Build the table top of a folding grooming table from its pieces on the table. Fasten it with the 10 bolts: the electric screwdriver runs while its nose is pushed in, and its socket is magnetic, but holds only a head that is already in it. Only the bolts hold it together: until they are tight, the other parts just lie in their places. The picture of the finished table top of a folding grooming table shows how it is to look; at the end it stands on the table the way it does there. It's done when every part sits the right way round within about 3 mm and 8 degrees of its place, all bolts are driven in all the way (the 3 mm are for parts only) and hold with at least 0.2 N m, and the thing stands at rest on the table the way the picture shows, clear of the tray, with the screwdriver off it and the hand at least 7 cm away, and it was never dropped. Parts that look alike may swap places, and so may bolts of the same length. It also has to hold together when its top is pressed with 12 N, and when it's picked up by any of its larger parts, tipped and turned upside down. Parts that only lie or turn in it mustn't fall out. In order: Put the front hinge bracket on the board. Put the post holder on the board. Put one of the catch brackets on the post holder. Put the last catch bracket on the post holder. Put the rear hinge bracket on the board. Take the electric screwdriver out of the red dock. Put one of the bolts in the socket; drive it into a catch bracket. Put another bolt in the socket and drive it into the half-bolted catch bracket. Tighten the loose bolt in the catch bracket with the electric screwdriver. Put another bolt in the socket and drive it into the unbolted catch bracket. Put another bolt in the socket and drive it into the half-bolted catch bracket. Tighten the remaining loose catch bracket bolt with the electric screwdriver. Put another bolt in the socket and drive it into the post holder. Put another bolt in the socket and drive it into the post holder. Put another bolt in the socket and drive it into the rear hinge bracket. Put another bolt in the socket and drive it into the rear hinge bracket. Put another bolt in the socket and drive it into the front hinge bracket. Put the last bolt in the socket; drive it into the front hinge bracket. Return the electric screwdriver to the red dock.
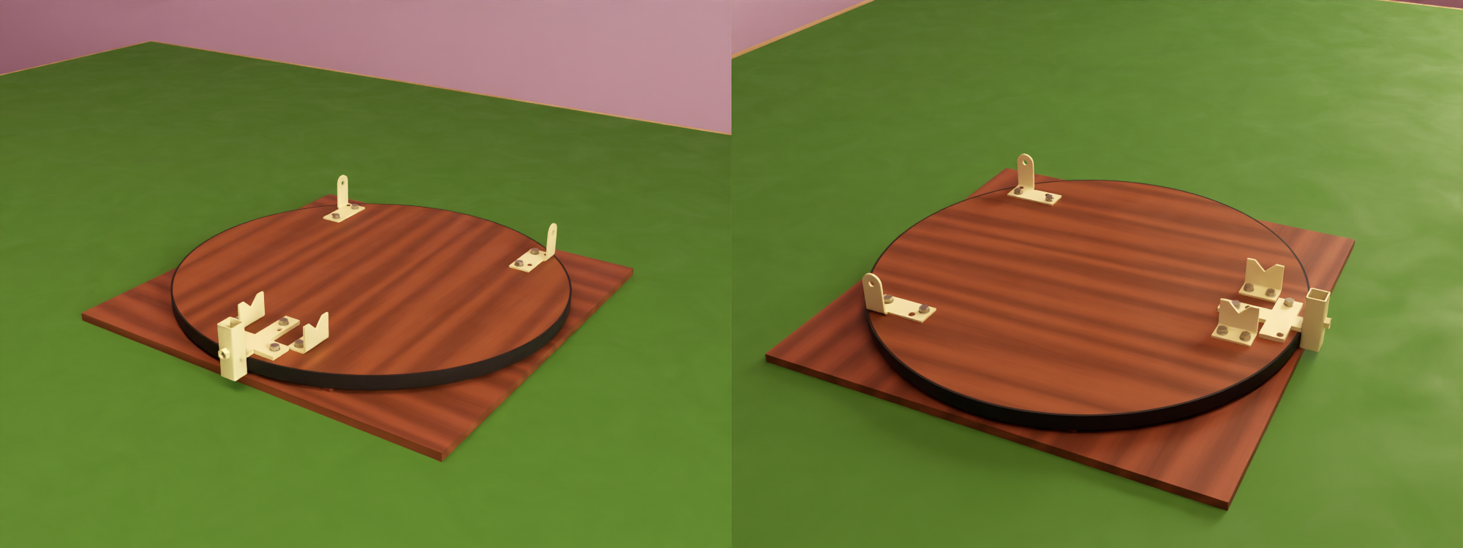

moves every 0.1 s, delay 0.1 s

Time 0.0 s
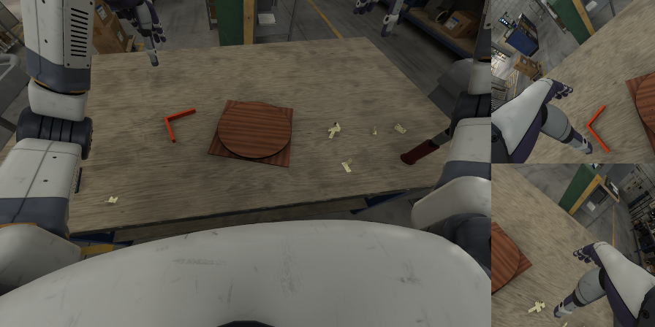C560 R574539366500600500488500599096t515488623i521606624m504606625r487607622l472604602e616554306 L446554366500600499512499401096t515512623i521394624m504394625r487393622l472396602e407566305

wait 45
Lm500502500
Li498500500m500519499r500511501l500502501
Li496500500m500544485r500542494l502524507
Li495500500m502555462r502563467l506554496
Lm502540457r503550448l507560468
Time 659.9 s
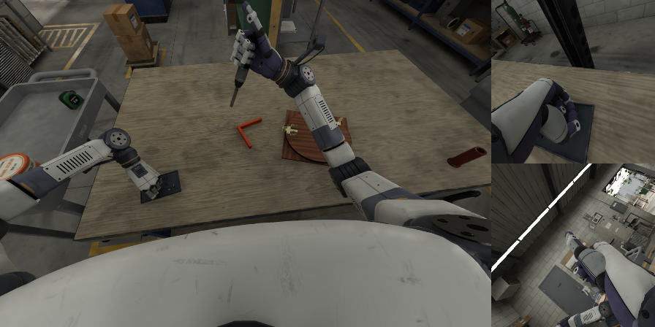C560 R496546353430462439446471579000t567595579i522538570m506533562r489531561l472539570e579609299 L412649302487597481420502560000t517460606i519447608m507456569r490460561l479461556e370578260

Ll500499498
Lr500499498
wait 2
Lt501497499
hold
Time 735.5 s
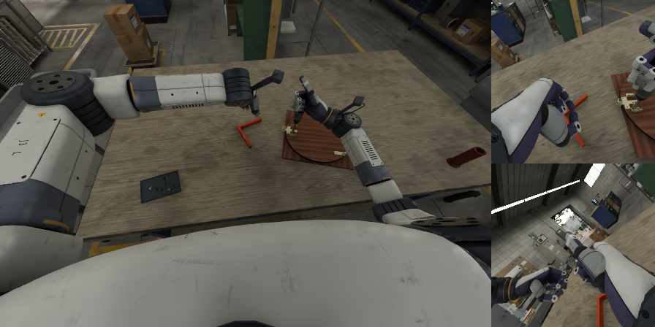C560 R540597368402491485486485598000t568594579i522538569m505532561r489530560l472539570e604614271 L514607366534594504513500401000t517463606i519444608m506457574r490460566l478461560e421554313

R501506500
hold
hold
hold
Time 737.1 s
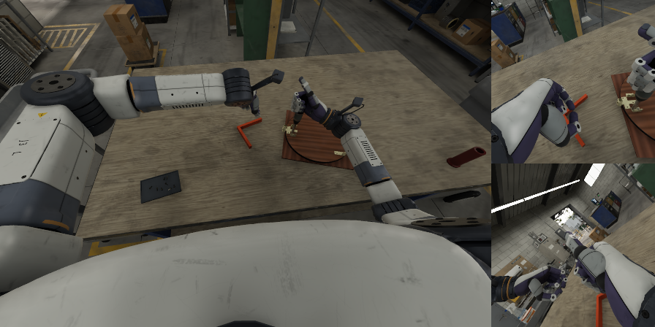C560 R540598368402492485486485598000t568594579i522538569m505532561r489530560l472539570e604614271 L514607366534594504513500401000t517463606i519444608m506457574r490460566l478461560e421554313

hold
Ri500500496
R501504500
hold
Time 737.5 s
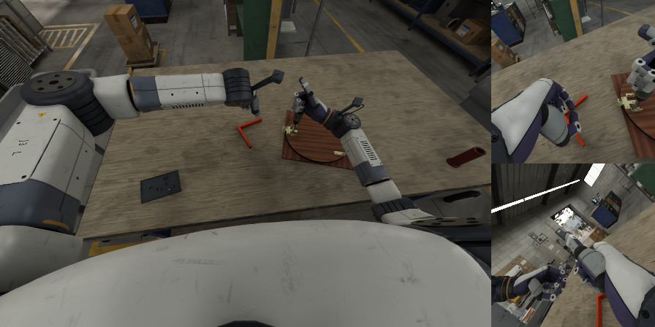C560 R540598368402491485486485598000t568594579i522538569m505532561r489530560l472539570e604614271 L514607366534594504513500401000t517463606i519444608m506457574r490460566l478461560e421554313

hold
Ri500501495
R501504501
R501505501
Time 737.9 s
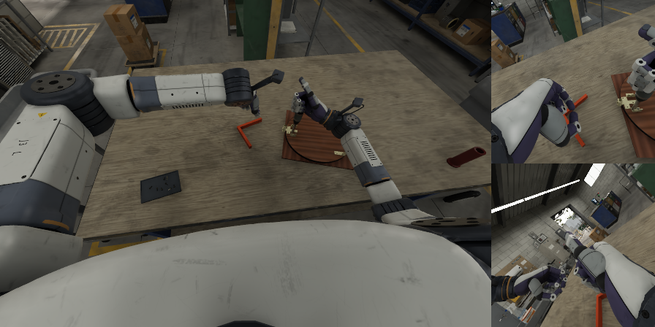C560 R540598368402491485486485598000t568594579i522537569m505532561r489530560l472539570e604614271 L514607366534594504513500401000t517463606i519444608m506457574r490460566l478461560e421554313

hold
hold
hold
hold
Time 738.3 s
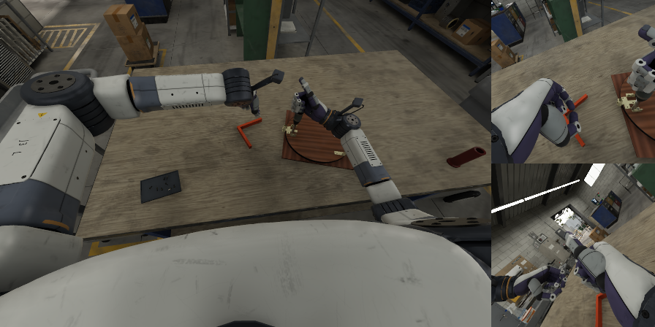C560 R540599368402491485486485598000t568594579i522537569m505532561r489530560l472539570e604614271 L514607366534594504513500401000t517463606i519444608m506457574r490460566l478461560e421554313

hold
hold
hold
Ri500501496l500500497
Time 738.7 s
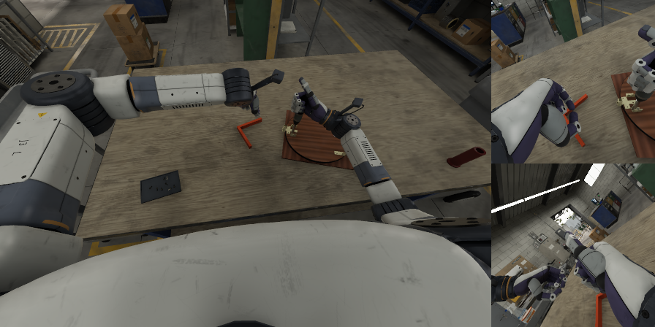C560 R540599368402491485486485598000t568594579i522537568m505532561r489530560l472539570e604614271 L514607366534594504513500401000t517463606i519444608m506457574r490460566l478461560e421554313

R501505500r499502495
hold
hold
hold
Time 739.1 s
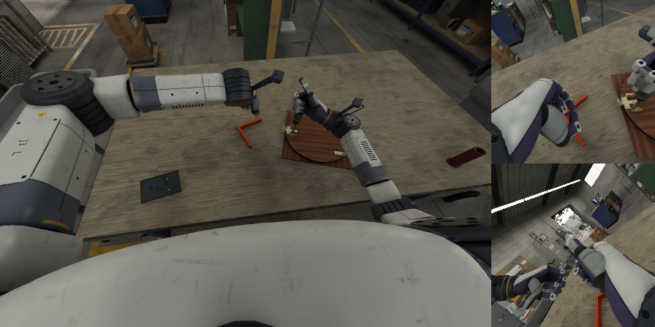C560 R540599368402491484486485598000t568594579i522537568m505532561r489530560l472538570e604614271 L514607366534594504513500401000t517463606i519444608m506457574r490460566l478461560e421554313

hold
hold
hold
hold
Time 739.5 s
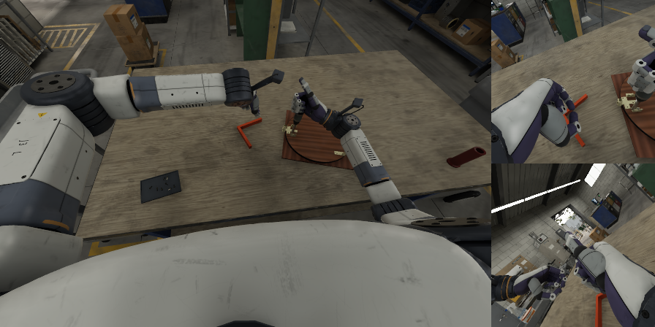C560 R540599368402491484486485598000t568594579i522537568m505532561r489530560l472538570e604614271 L514607366534594504513500401000t517463606i519444608m506457574r490460566l478461560e421554313

hold
R500503501
R501501501
R501500501
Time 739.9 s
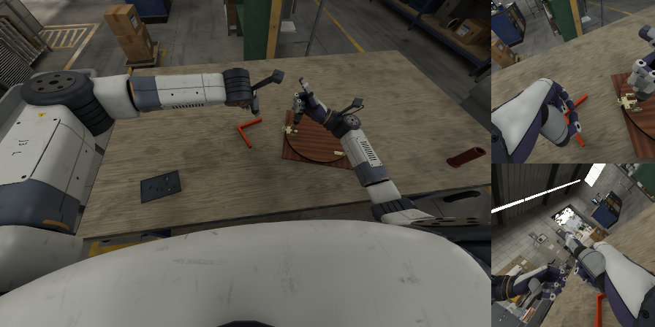C560 R540599368402491484486485598000t568594579i522537568m505532561r489530560l472538570e604614271 L514607366534594504513500401000t517463606i519444608m506457574r490460566l478461560e421554313

R501500500
R500500500
hold
hold
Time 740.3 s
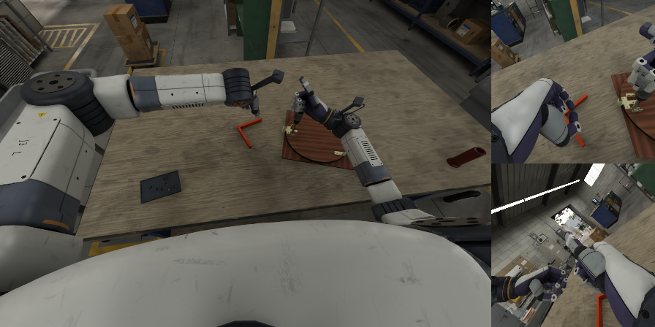C560 R540598367402491485486485598000t568594579i522537568m505532561r489530559l472538570e604614271 L514607366534594504513500401000t517463606i519444608m506457574r490460566l478461560e421554313

hold
hold
hold
hold
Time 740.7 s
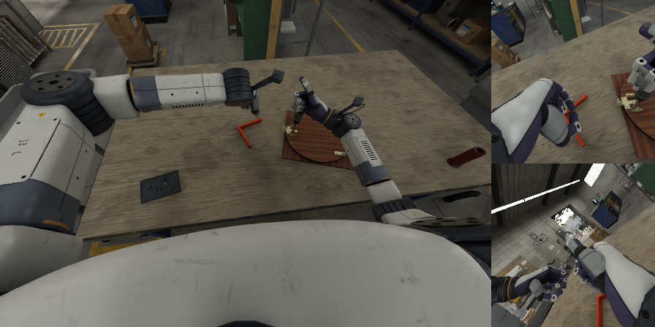C560 R540598368402491485486485598000t568594579i522537568m505532561r489530559l473538570e604614271 L514607366534594504513500401000t517463606i519444608m506457574r490460566l478461560e421554313

hold
hold
hold
hold
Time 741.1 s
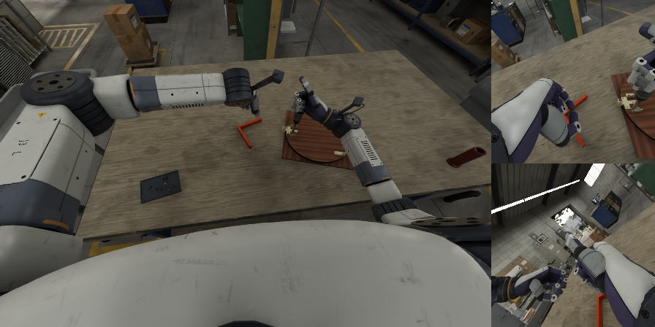C560 R540598368402491485486485598000t568594579i522537568m505532561r489530559l473538570e604614271 L513607366534594504513500401000t517463606i519444608m506457574r490460566l478461560e421554313

hold
hold
R501501500
R501499500
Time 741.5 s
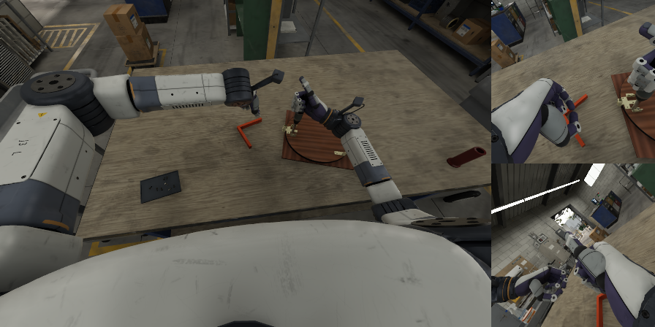C560 R540598368402491485486485598000t568594579i522537568m505532561r489530559l473538570e604614271 L513607366534594504513500401000t517463606i519444608m506457574r490460566l478461560e421554313

R501497500
R501494500
R501492500m500503495
R502492499
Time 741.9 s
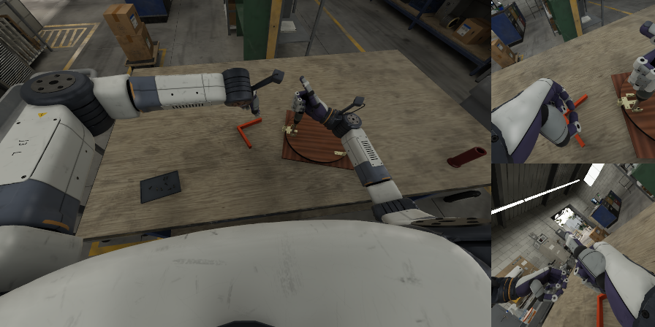C560 R540597367402490485486486598000t568594579i522537568m505532561r489530559l472538570e604614270 L513607366534594504513499401000t517463606i519444608m506457574r490460566l478461560e421554312

R504496498
R506498499
R507499499e505496499
R506500499
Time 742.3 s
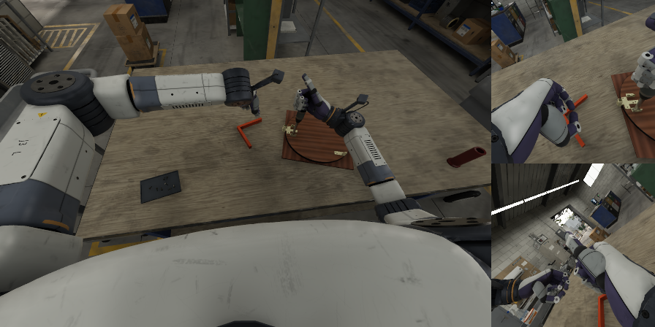C560 R542595367402490485486486598000t568594579i522537568m506532561r489530559l473538570e605613270 L513607366534594504513500401000t517463606i519444608m506457574r490460566l478461560e421554313

R504501499
hold
hold
R500499500
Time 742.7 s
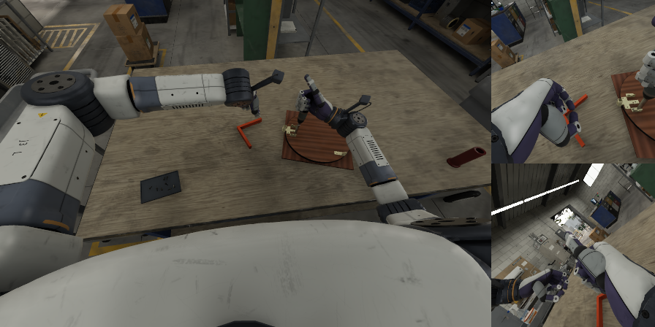C560 R544596367402490485486486598000t568594579i522537568m506532561r489530559l473538570e606613270 L513607366534594504513500401000t517463606i519444608m506457574r490460566l478461560e421554313

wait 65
R500500500
R500501501
R500502501
R500502500
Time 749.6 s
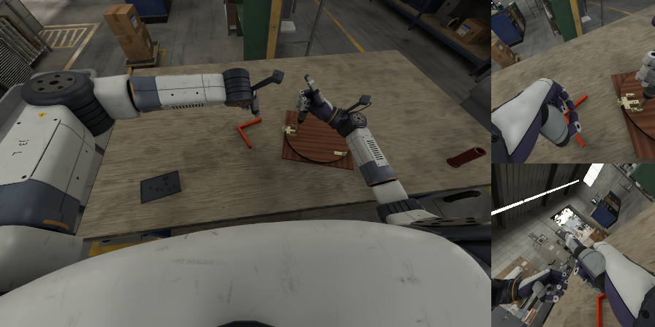C560 R544596367402490485486486598000t568594579i522537568m506532561r489530559l473538570e606613270 L513607366534594504513500401000t517463606i519444608m506457574r490460566l478461560e421554313

R500502500
R500502499
hold
R500502499
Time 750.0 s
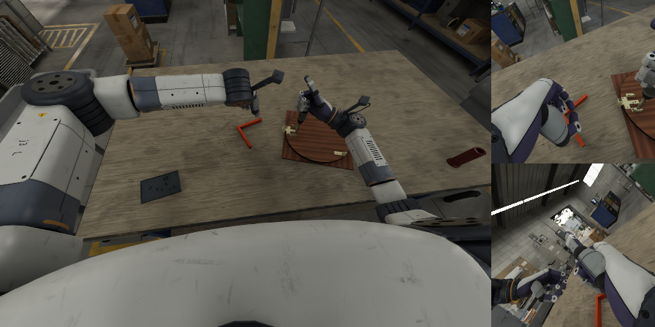C560 R544597367402490485486486598000t568594579i522537568m506532561r489530559l473538570e605613270 L513607366534594504513500401000t517463606i519444608m506457574r490460566l478461560e421554313

R500502500
hold
hold
hold
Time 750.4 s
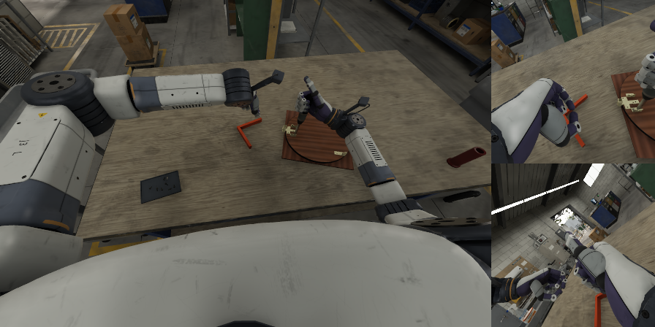C560 R544598367402490485486486598000t568594579i522537568m506532561r489530559l473538570e605613270 L513607366534594504513500401000t517463606i519444608m506457574r490460566l478461560e421554313

hold
hold
hold
hold
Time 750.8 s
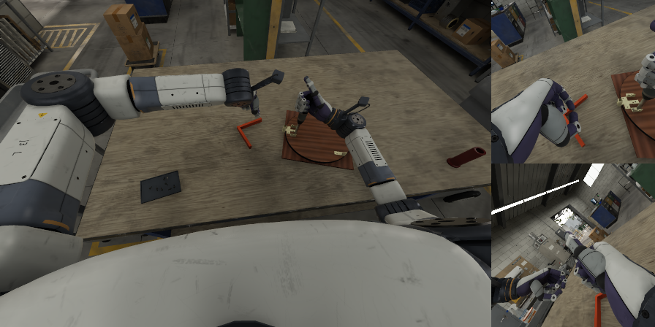C560 R544598367402491485486486598000t568594579i522537568m506532561r489530559l473538570e605613270 L513607366534594504513500401000t517463606i519444608m506457574r490460566l478461560e421554313

hold
hold
hold
hold
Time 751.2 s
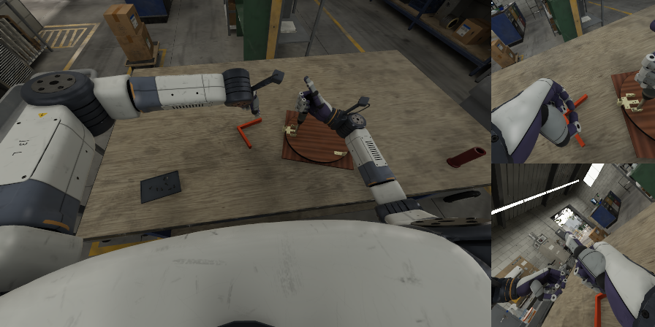C560 R544598367402491485486486598000t568594579i522537568m506532561r489530559l473538570e605613270 L513607366534594504513500401000t517463606i519444608m506457574r490460566l478461560e421554313

hold
R500501500
R501503500
R501504500
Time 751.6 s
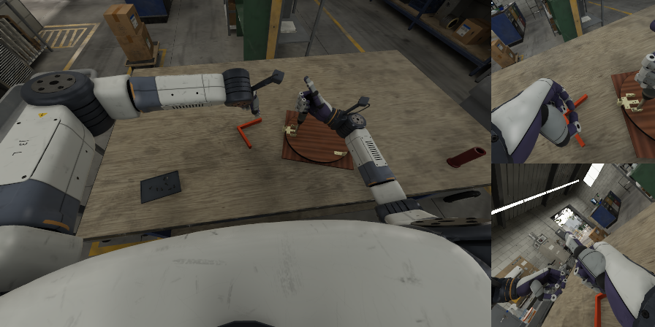C560 R544598367402491485486486598000t568594579i522537568m506532561r489530559l473538570e605613270 L513607366534594504513500401000t517463606i519444608m506457574r490460566l478461560e421554313

R500505501
R500506501
R501506501
R501506501
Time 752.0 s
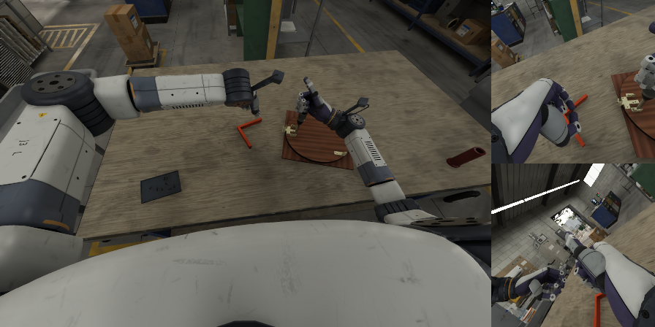C560 R544598367402491485486485598000t568594579i522537568m506532561r489530559l473538570e605613270 L514607366534594504513500401000t517463606i519444608m506457574r490460566l478461560e421554313

hold
hold
hold
hold
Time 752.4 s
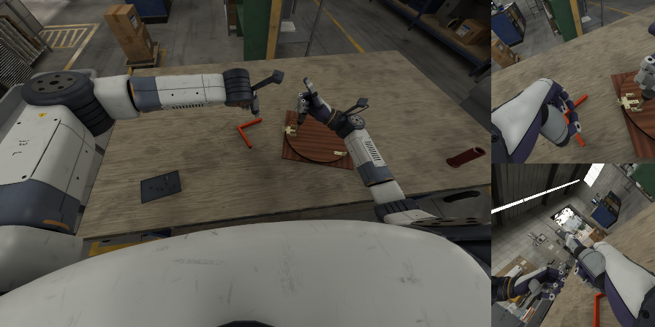C560 R544599368402491485486486598000t568594579i522537568m506532561r489530559l473538570e605613270 L514607366534594504513500401000t517463606i519444608m506457574r490460566l478461560e421554313

hold
R501505500
hold
hold
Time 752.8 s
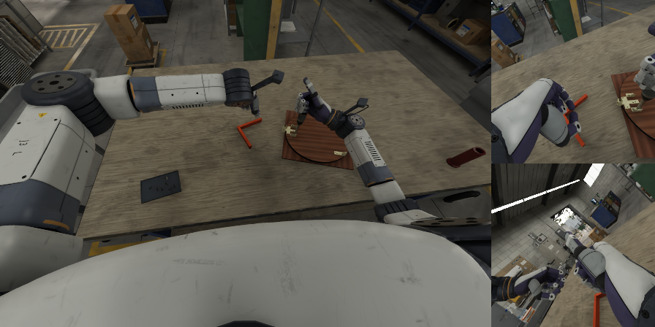C560 R544599367402491485486486598000t568594579i522537568m506532561r489530559l473538570e605613270 L514607366534594504513500401000t517463606i519444608m506457574r490460566l478461560e421554313

hold
hold
hold
hold
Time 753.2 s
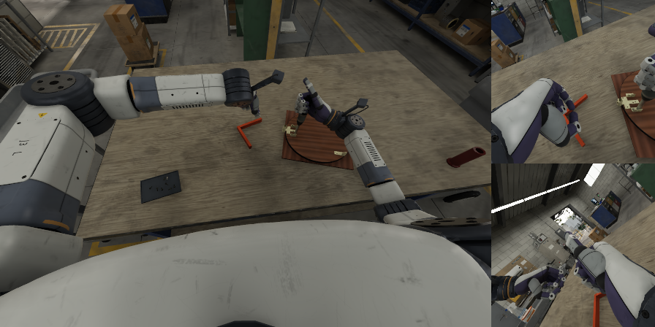C560 R544599367402491485486485598000t568594579i522537568m506532561r489530559l473538570e605613270 L514607366534594504513500401000t517463606i519444608m506457574r490460566l478461560e421554313

Rl500500496
Rr500502495
hold
hold
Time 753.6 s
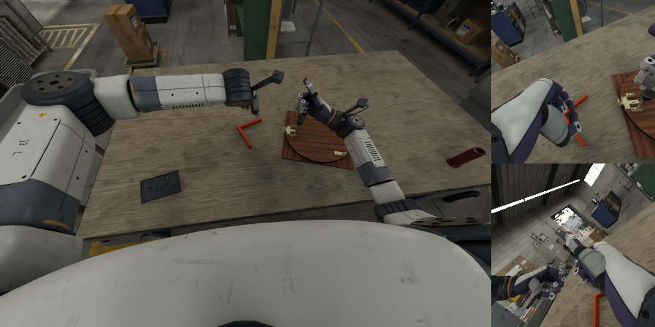C560 R544599367402491484486485598000t568594579i522537568m506532561r489530559l473538569e605613270 L514607366534594504513500401000t517463606i519444608m506457574r490460566l478461560e421554313

hold
R501503501
R501501501
R501499501
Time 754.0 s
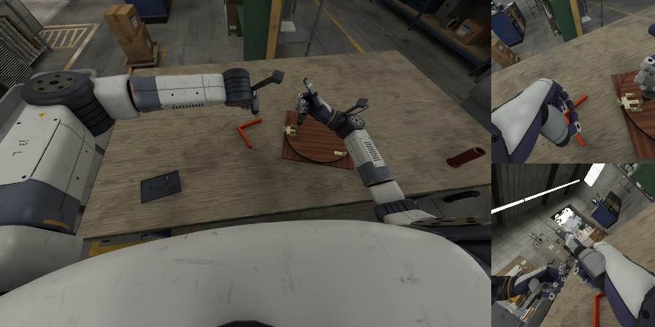C560 R544599367402491485486485598000t568594579i522537568m506532561r489530559l473537569e605613270 L514607366534594504513500401000t517463606i519444608m506457574r490460566l478461560e421554313

R501499501
hold
hold
hold
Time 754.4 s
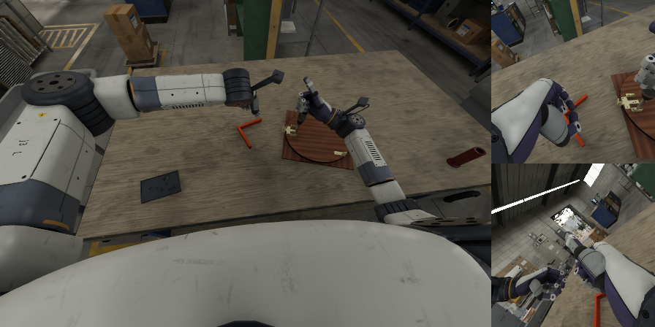C560 R544598367402491485486486598000t568594579i522537568m506532561r489530559l473537569e605613270 L514607366534594504513500401000t517463606i519444608m506457574r490460566l478461560e421554313

hold
hold
hold
hold
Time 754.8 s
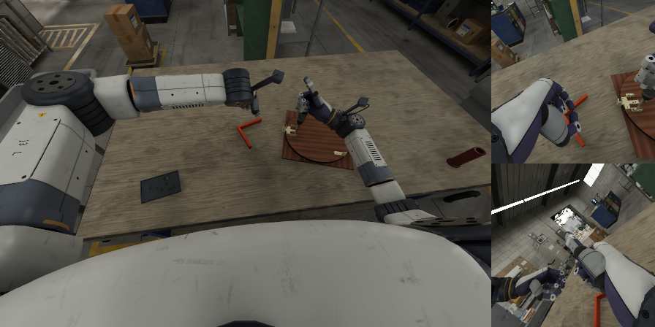C560 R544598367402491485486486598000t568594579i522537568m506532561r489530559l473537569e605613270 L514607366534594504513500401000t517463606i519444608m506457574r490460566l478461560e421554313

hold
hold
hold
hold
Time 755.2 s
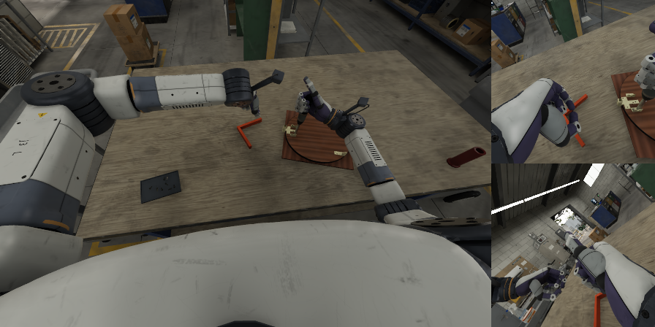C560 R544598367402491485486486598000t568594579i522537568m506532561r489530559l473537569e605613270 L514607366534594504513500401000t517463606i519444608m506457574r490460566l478461560e421554313

hold
hold
hold
hold
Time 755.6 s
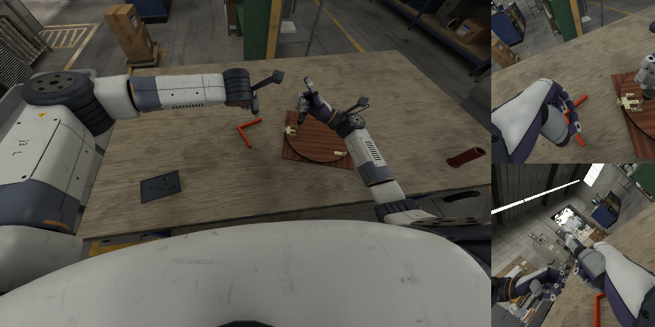C560 R544598367402491485486486598000t568594579i522537568m506532561r489530559l473537569e605613270 L514607366534594504513500401000t517463606i519444608m506457574r490460566l478461560e421554313

hold
hold
hold
hold
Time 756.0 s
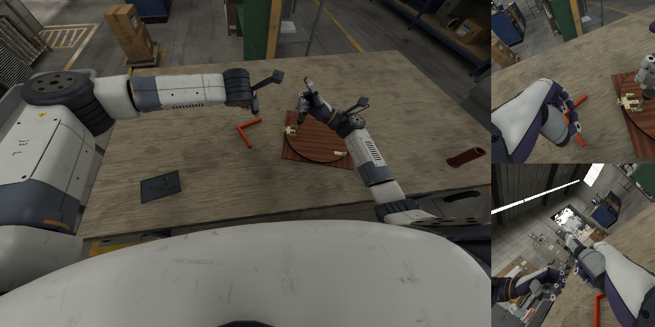C560 R544598367402491485486486598000t568594579i522537568m506532561r489530559l473537569e605613270 L514607366534594504513500401000t517463606i519444608m506457574r490460566l478461560e421554313

hold
hold
hold
hold
